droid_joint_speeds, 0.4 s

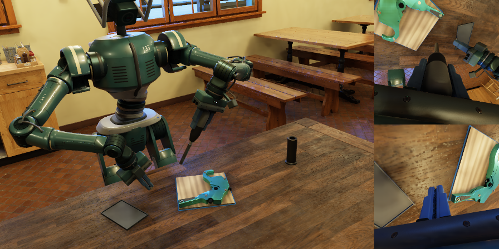R joints 54 46 -79 103 -101 59 47, 416 -110 83, 0 45 -89, -7 89 44, 3. L joints 74 35 -66 91 101 -91 55, 461 84 276, -20 -42 -88, 4 -90 42, 36. Torso joints 441. Base. Camera 1383 -445 740, -81 43 -39, 49 87 -7

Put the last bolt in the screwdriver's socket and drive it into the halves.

[-0.16, -0.04, 0.11, -0.09, 0.32, -0.35, -1.47, 1.00, 0.00, 0.00, 0.00, 0.00, 0.00, 0.00, 0.00, 1.00, 0.000, 0.000, 0.000, 0.000]
